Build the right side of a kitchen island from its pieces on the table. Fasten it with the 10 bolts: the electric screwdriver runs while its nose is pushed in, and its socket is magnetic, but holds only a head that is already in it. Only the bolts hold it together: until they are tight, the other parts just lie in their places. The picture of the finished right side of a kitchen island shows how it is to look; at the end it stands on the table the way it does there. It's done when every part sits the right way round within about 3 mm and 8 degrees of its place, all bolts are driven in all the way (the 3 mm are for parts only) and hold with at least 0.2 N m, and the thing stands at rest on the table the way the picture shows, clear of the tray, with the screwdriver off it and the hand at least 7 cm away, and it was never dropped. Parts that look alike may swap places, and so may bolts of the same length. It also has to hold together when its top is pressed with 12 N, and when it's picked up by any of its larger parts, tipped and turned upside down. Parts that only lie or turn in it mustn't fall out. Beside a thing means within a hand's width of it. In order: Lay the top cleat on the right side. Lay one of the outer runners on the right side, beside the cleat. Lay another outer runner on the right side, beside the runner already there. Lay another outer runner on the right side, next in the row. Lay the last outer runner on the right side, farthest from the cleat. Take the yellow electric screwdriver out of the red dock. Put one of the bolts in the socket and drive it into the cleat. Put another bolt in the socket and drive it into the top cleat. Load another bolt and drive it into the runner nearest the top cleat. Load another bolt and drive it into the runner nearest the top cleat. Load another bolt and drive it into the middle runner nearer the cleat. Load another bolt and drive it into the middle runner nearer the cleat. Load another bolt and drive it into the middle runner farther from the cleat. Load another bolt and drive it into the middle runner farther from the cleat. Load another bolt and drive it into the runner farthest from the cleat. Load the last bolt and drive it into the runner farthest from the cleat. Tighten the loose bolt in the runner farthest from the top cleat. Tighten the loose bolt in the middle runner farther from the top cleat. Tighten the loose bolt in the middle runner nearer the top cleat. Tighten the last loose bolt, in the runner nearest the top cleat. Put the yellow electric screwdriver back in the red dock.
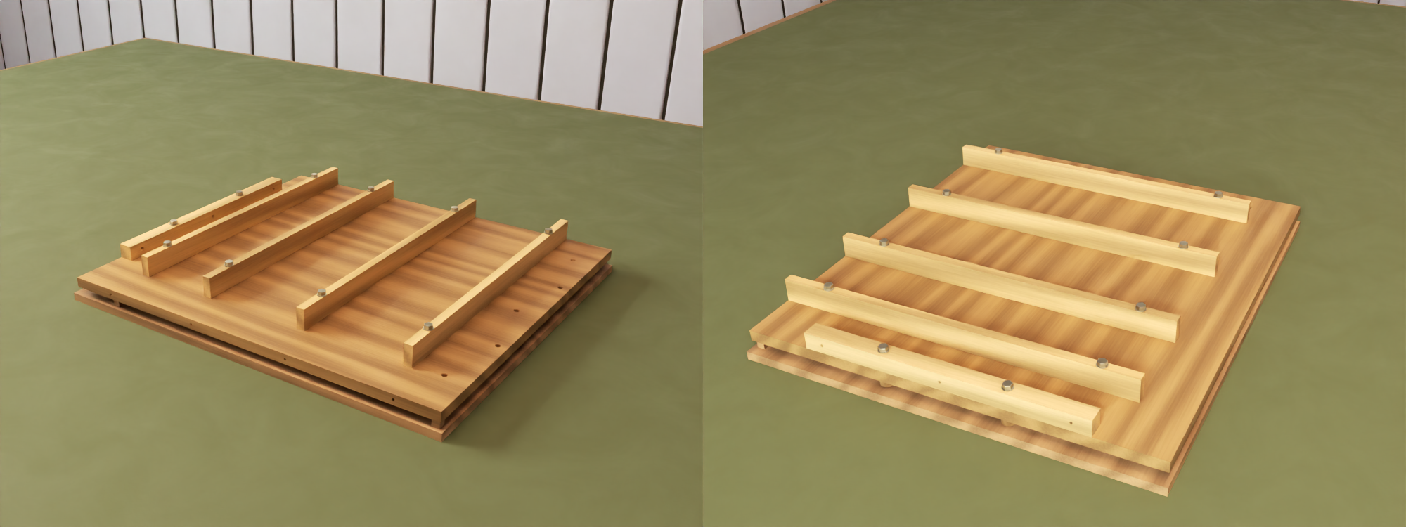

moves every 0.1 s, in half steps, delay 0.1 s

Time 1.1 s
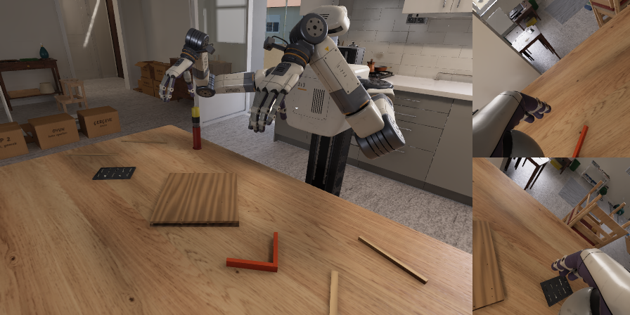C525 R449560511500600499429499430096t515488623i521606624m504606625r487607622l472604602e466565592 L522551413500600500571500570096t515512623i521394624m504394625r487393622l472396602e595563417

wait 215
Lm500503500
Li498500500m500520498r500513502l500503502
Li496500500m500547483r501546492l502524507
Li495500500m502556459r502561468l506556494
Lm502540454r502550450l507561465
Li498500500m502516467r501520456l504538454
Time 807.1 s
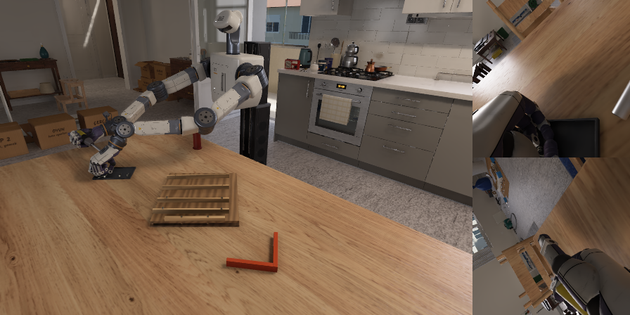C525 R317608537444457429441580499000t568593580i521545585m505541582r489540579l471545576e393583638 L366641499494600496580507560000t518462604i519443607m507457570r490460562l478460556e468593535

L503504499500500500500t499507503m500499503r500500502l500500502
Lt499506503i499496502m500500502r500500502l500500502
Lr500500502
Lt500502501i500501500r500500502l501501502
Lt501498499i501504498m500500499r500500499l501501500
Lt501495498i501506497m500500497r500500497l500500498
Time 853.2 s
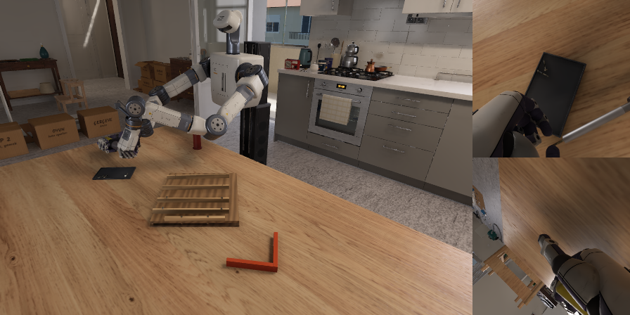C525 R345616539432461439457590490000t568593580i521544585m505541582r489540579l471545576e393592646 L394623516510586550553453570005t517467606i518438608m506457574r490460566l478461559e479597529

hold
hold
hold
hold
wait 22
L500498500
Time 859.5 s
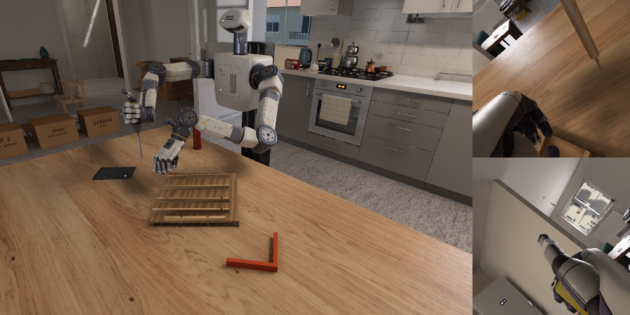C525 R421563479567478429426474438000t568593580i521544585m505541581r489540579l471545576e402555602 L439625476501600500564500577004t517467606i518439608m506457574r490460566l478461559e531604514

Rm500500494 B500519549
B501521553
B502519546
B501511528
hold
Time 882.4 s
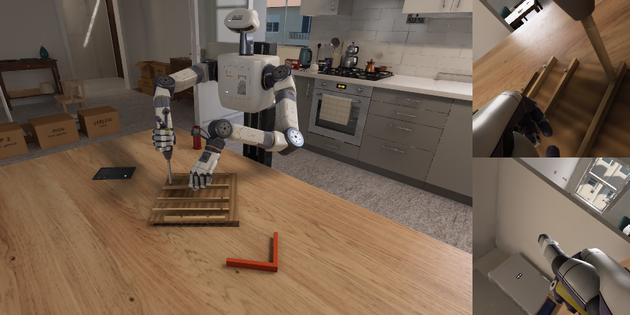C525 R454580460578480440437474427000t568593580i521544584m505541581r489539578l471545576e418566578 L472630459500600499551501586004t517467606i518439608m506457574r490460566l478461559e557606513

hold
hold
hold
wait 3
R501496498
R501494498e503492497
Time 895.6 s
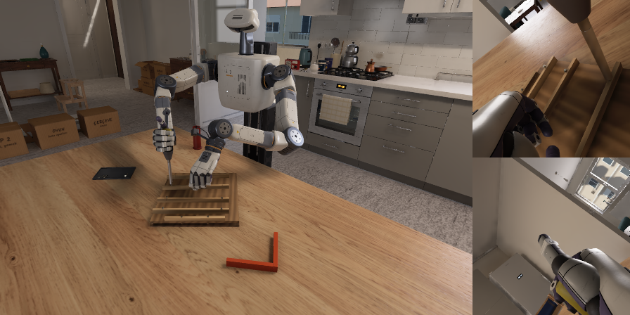C525 R454581460578479441437474427000t568593580i521544584m505541581r489539578l471545576e419566577 L472630459500600499551501586004t517467606i518439608m506457574r490460566l478461559e557606514

hold
hold
hold
hold
hold
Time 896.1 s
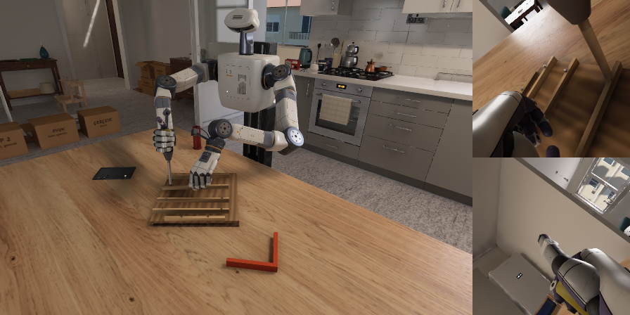C525 R455581460578480441437473427000t568593580i521544584m505541581r489539578l471545576e419566577 L472630459500600499551501586004t517467606i518439608m506457574r490460566l478461559e557606514

hold
hold
hold
hold
hold
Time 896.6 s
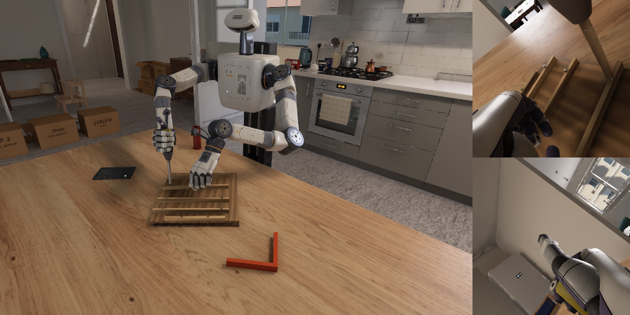C525 R455581460578481440437473427000t568593580i521544584m505541581r489539578l471545576e419566577 L472630459500600499551501586004t517467606i518439608m506457574r490460566l478461559e557606514

R501510498
hold
hold
hold
hold
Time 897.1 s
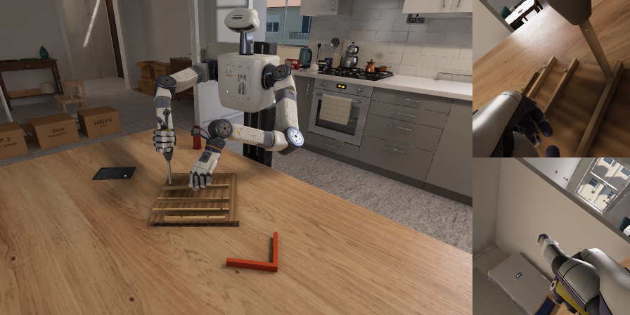C525 R455581460578481440437474427000t568593580i521544584m505541581r489539578l471545576e419566577 L472630459500600499551501586004t517467606i518439608m506457574r490460566l478461559e557606514

hold
hold
hold
hold
hold
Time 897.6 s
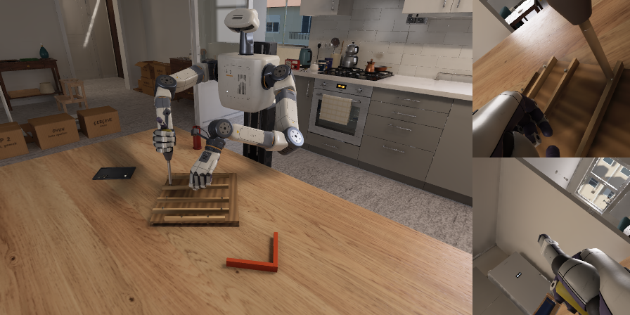C525 R455581460578481440437474427000t568593580i521544584m505541581r489539578l471545576e419566577 L472630459500600499551501586004t517467606i518439608m506457574r490460566l478461559e557606514

hold
hold
hold
hold
hold
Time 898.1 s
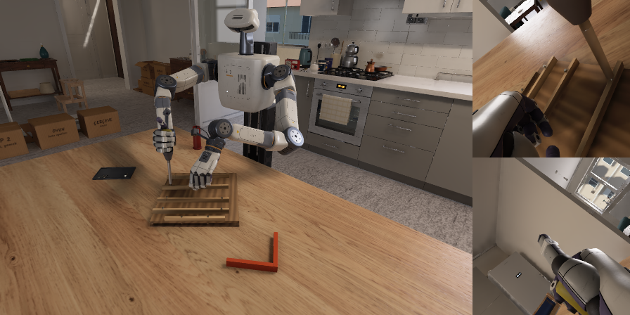C525 R455581460578481440437474427000t568593580i521544584m505541581r489539578l471545576e419566577 L472630459500600499551501586004t517467606i518439608m506457574r490460566l478461559e557606514

hold
hold
hold
hold
hold
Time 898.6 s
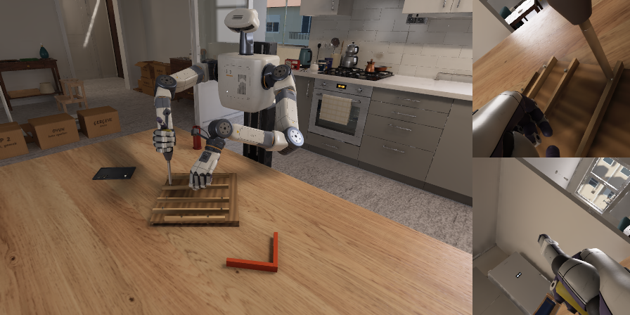C525 R455581460578481440437474427000t568593580i521544584m505541581r489539578l471545576e419566577 L472630459500600499551501586004t517467606i518439608m506457574r490460566l478461559e557606514

hold
hold
hold
hold
hold
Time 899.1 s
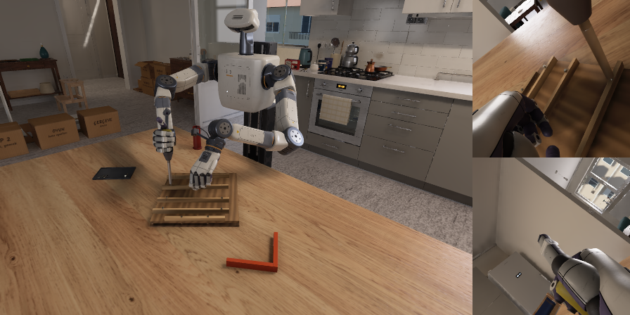C525 R455581460578481440437474427000t568593580i521544584m505541581r489539578l471545576e419566577 L472630459500600499551501586004t517467606i518439608m506457574r490460566l478461559e557606514

hold
hold
R503510499
hold
hold
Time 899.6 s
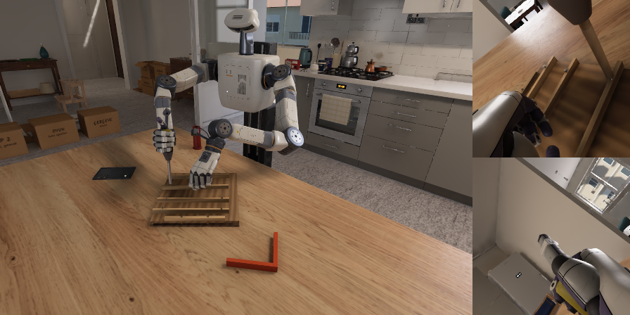C525 R455581460578481440437473427000t568593580i521544584m505541581r489539578l471545576e419566577 L472630460500600499551501586004t517467606i518439608m506457574r490460566l478461559e557606514

hold
R500510500
hold
hold
hold
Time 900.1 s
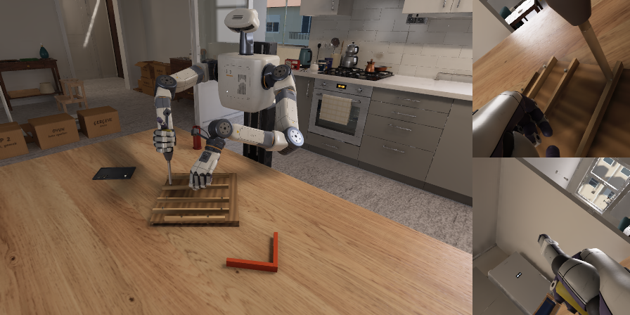C525 R455581460578481440437473427000t568593580i521544584m505541581r489539578l471545576e419566577 L472630459500600499551501586004t517467606i518439608m506457574r490460566l478461559e557606514

hold
hold
hold
hold
hold
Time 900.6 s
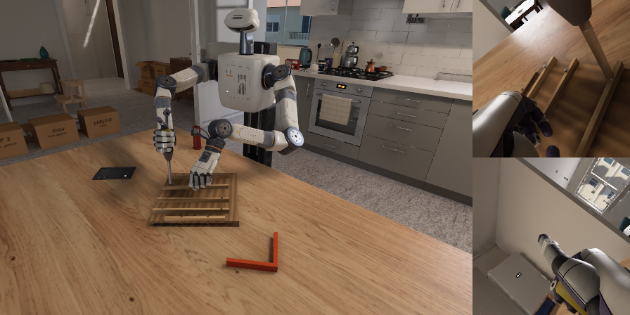C525 R455581460578481440437473427000t568593580i521544584m505541581r489539578l471545576e419566577 L472630459500600499551501586004t517467606i518439608m506457574r490460566l478461559e557606514

hold
hold
hold
hold
hold
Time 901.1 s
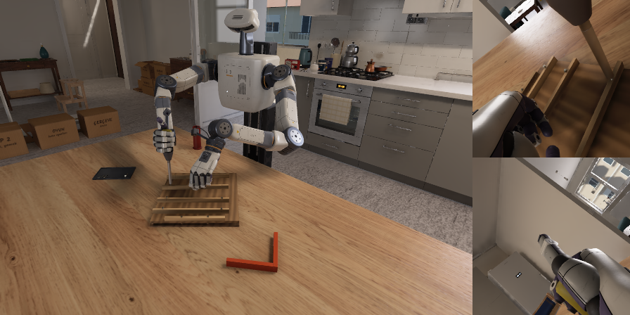C525 R455581460578481440437473427000t568593580i521544584m505541581r489539578l471545575e419566577 L472630460500600499551501586004t517467606i518439608m506457574r490460566l478461559e557606514

hold
hold
hold
R500508500
R500504500
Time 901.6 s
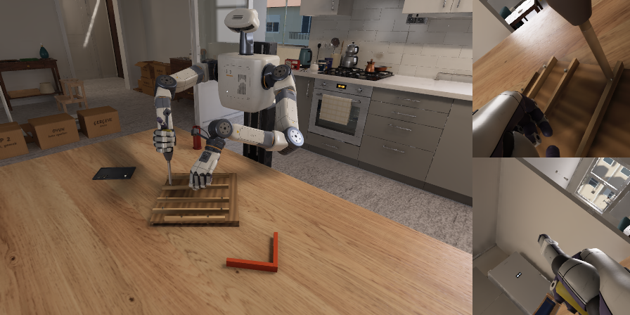C525 R455581460578481440437473427000t568593580i521544584m505541581r489539578l471545575e419566577 L472630459500600499551501586004t517467606i518439608m506457574r490460566l478461559e557606514

R497502501
R497502503
R495500502
R497500501
hold
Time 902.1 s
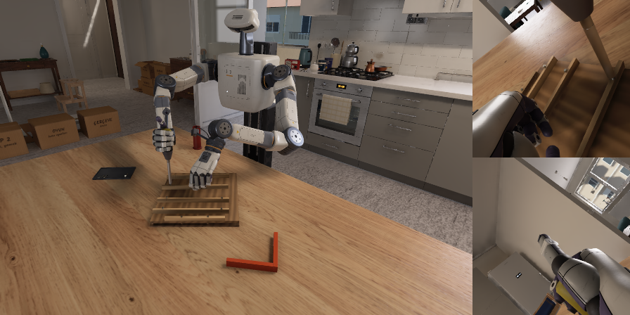C525 R454581460578480440437474427000t568593580i521544584m505541581r489539578l471545576e418566577 L472630459500600499551501586004t517467606i518439608m506457574r490460566l478461559e557606514

R500502500
hold
hold
hold
hold
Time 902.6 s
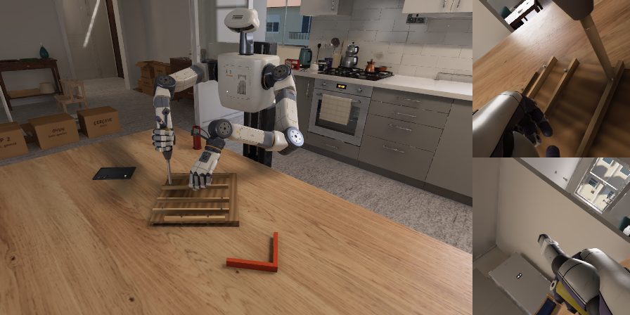C525 R454580460578480441437474427000t568593580i521544584m505541581r489539578l471545576e418566578 L472630459500600499551501586004t517467606i518439608m506457574r490460566l478461559e557606514

hold
hold
hold
hold
hold
R500498500
R500496500
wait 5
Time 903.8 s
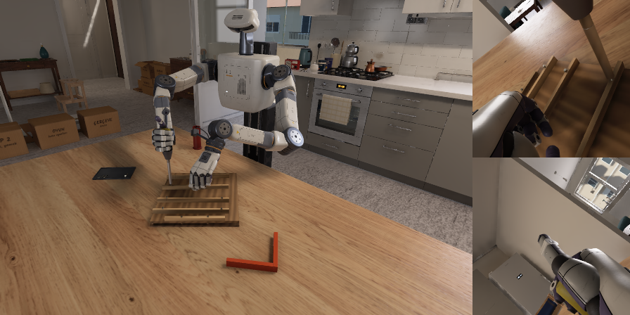C525 R454580460578479441437474427000t568593580i521543584m505541581r489539578l471545576e418566578 L472630459500600500551500586004t517467606i518439608m506457574r490460566l478461559e557606514

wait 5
R502496501
hold
hold
R500496500
hold
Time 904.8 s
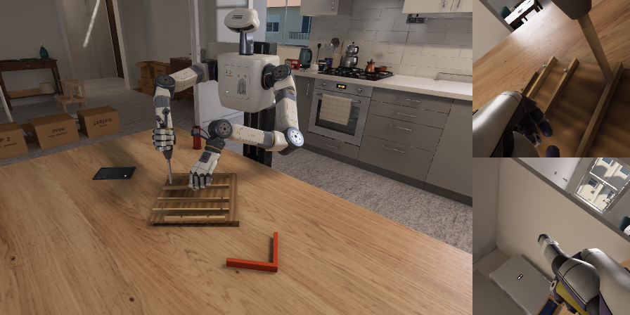C525 R454580460578479441437474427000t568593580i521543584m505541581r489539578l471545576e418566578 L472630459500600500551500586004t517467606i518439608m506457574r490460566l478461559e557606514

hold
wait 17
R501500498
hold
R501502498
R500502500
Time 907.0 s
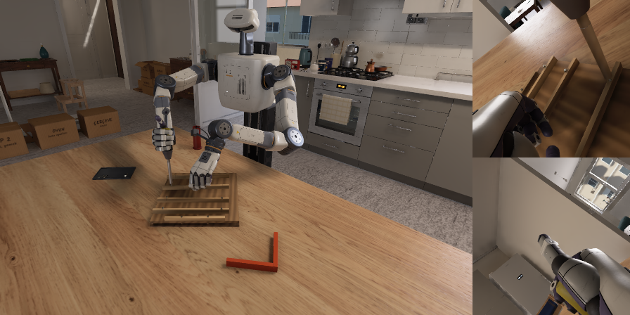C525 R454580460578479441437474427000t568593580i521543584m505541581r489539578l471545576e418566577 L472630459500600500551500586004t517467606i518439608m506457574r490460566l478461559e557606514

hold
hold
R502500501
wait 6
R500500500
hold
R500502500
hold
hold
hold
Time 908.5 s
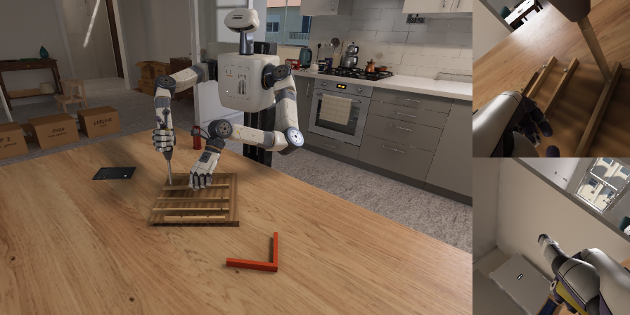C525 R454580460578479441437474427000t568593580i521544584m505541581r489539578l471545576e418566577 L472630459500600499551501586004t517467606i518439608m506457574r490460566l478461559e557606514

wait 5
R500500500
R499498502
R497498503
hold
hold
R498498499
hold
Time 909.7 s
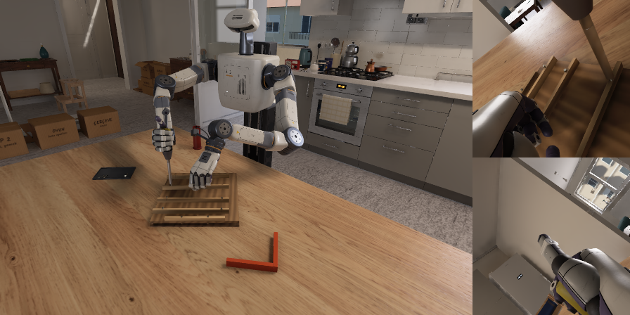C525 R454580460578479441437474427000t568593580i521543584m505541581r489539578l471545576e418566578 L472630459500600500551500586004t517467606i518439608m506457574r490460566l478461559e557606514

R500498496
hold
R503498497
R504498500
R505498503
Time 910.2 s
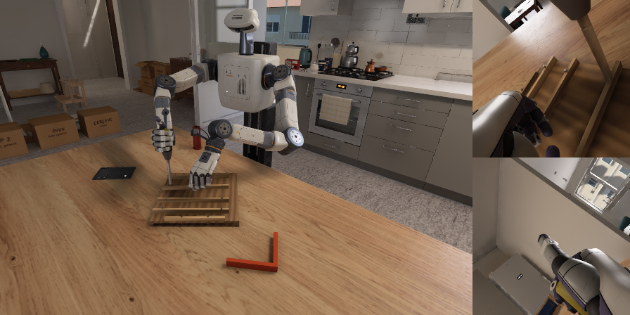C525 R454580459578479441437474427000t568593580i521543584m505541581r489539578l471545576e419566577 L472630459500600500551500586004t517467606i518439608m506457574r490460566l478461559e557606514

R504498506
R501498507
R497498505
R495498502
R494500499
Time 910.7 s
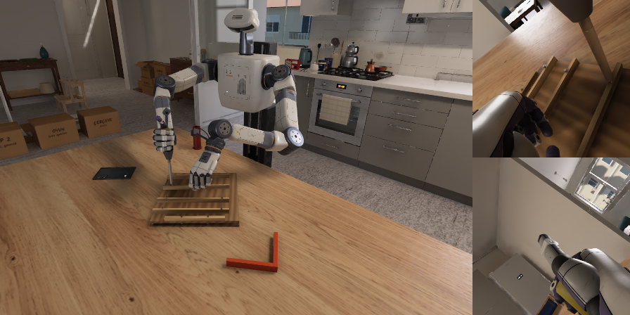C525 R454580461578479441437474427000t568593580i521543584m505541581r489539578l471545576e418566578 L471630459500600500551500586004t517467606i518439608m506457574r490460566l478461559e557606514

R495500497
R497500497
R501500494
R503500495
R504500495
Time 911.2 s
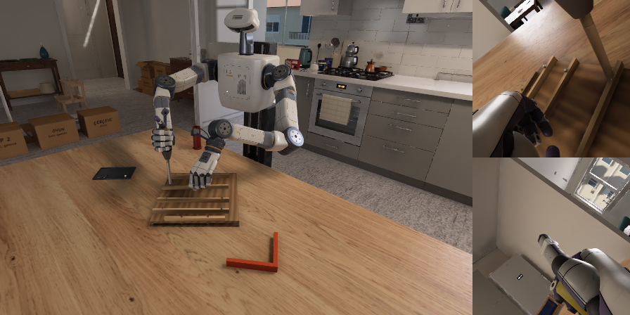C525 R453580460578479441437474427000t568593580i521543584m505541581r489539578l471545576e419566577 L472630459500600500551500586004t517467606i518439608m506457574r490460566l478461559e557606514

R506500501
R507500503
R506500505
R502500505e497494501
R497500505
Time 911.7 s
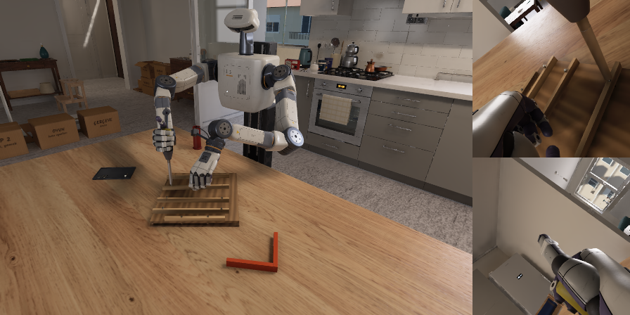C525 R455580460578479441437474427000t568593580i521543584m505541581r489539578l471545576e418566577 L472630459500600500551500586004t517467606i518439608m506457574r490460566l478461559e557606514

R494500504
R493500501
R493500497
R495498496
R499498493
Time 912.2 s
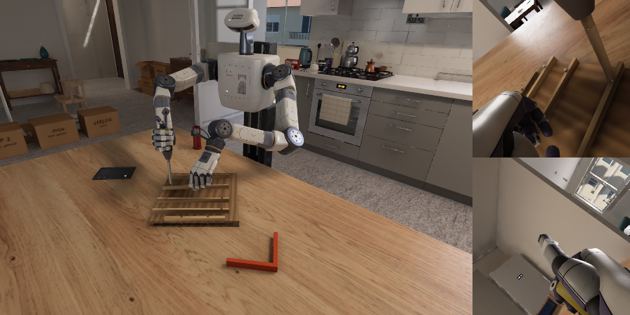C525 R453580460578479441437475427000t568594580i521543584m505541581r489539578l471545576e418566577 L472630459500600500551500586004t517467606i518439608m506457574r490460566l478461559e557606514

R503498495
R506498496
R509498500
R507498503
R504498506
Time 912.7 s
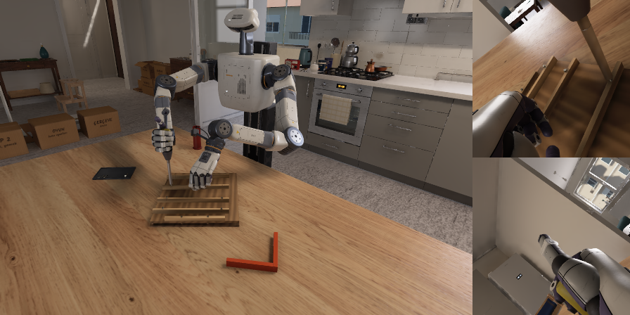C525 R454580459578479440437475427000t568594580i521543584m505541581r489539578l471545575e419566577 L471630459500600500551500586004t517467606i518439608m506457574r490460566l478461559e557606514

R501498507
R499498502
R496498498
hold
hold
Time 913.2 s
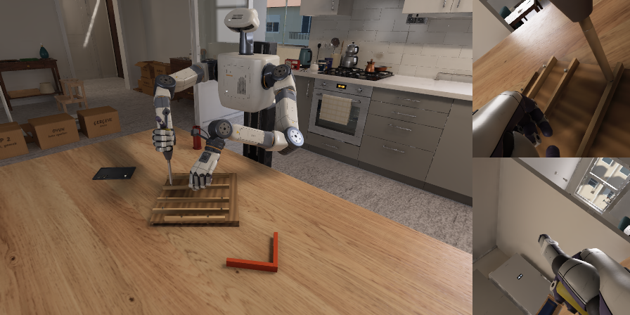C525 R454580460578479441437474427000t568594580i521543584m505541581r489539578l471545575e418566577 L471630459500600500551500586004t517467606i518439608m506457574r490460566l478461559e557606514

hold
hold
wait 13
R502500501
R503502499
R503506497
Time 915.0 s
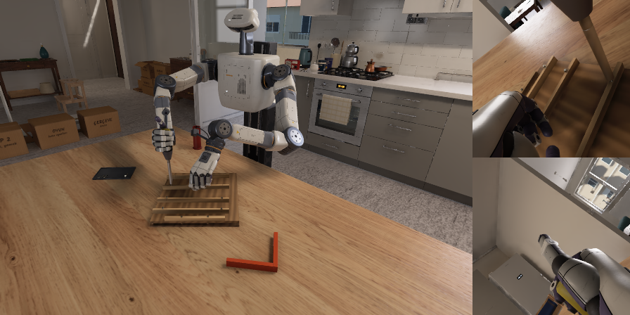C525 R454580460578479441437474427000t568594580i521543584m505541581r489539578l471545575e418566577 L471630459500600500551500586004t517467606i518439608m506457574r490460566l478461559e557606514

R503510497
R503512497
R503512497
hold
hold
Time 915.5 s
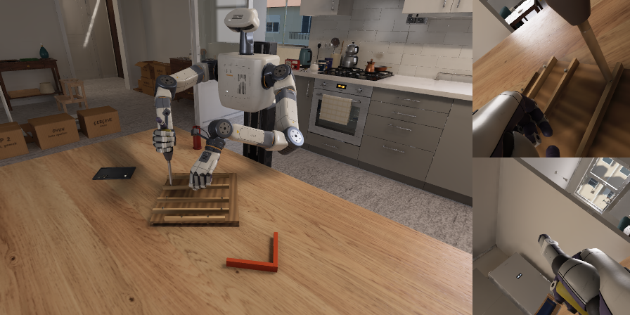C525 R455581459578480440437474427000t568593580i521543584m505541581r489539578l471545575e419566577 L472630459500600499551501586004t517467606i518439608m506457574r490460566l478461559e557606514

hold
R500508500
hold
hold
hold
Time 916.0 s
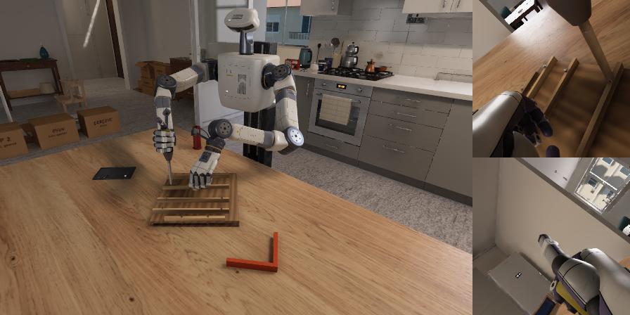C525 R455581459578481440437474427000t568593580i521543584m505541581r489539578l471545575e419566577 L472630459500600499551501586004t517467606i518439608m506457574r490460566l478461559e557606514

hold
hold
hold
hold
R500508500
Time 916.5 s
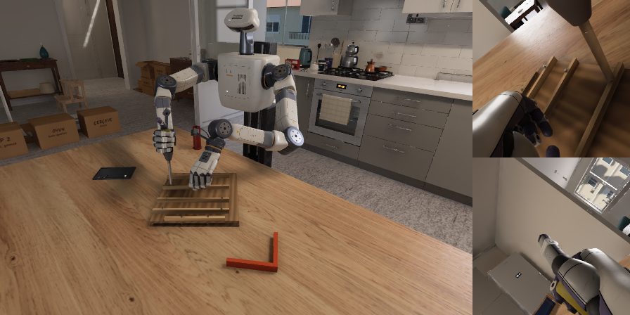C525 R455581459578481440437474427000t568593580i521543584m505541581r489539578l471545575e419566577 L472630459500600499551501586004t517467606i518439608m506457574r490460566l478461559e557606514

hold
R503510499
hold
hold
R500508500
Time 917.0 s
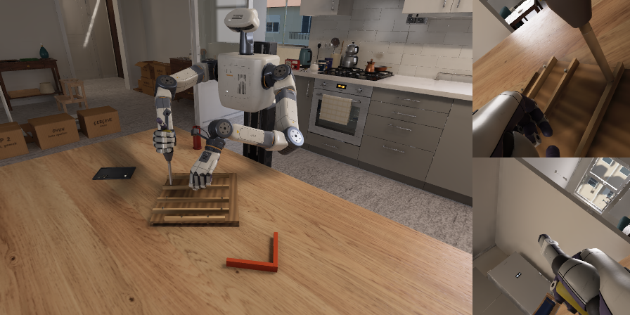C525 R455582459578481440437474427000t568593580i521543584m505541581r489539578l471545575e419566577 L472630459500600499551501586004t517467606i518439608m506457574r490460566l478461559e557606514

hold
hold
hold
hold
hold
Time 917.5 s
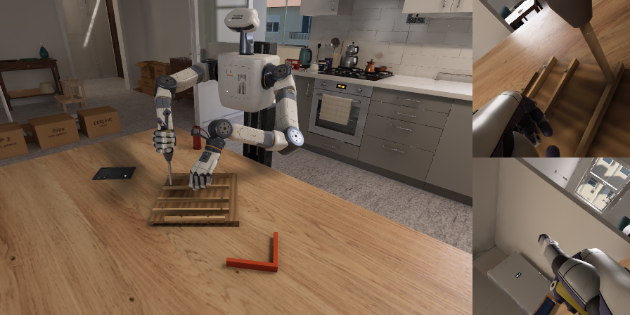C525 R455582459578481440437474427000t568593580i521543584m505541581r489539578l471545575e419567577 L472630459500600499551501586004t517467606i518439608m506457574r490460566l478461559e557606514

hold
hold
hold
hold
hold
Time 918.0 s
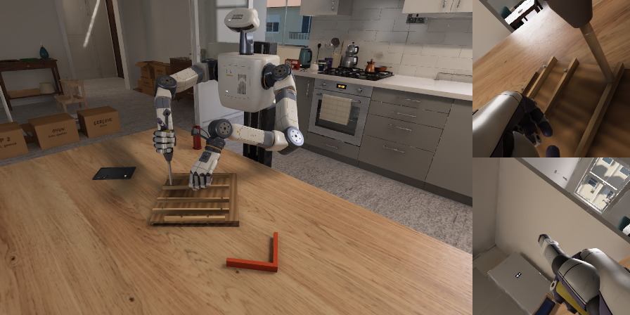C525 R455582459578481440437474427000t568593580i521543584m505541581r489539578l471545575e419567577 L472630459500600499551501586004t517467606i518439608m506457574r490460566l478461559e557606514

hold
hold
hold
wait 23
R500504500
R495502502
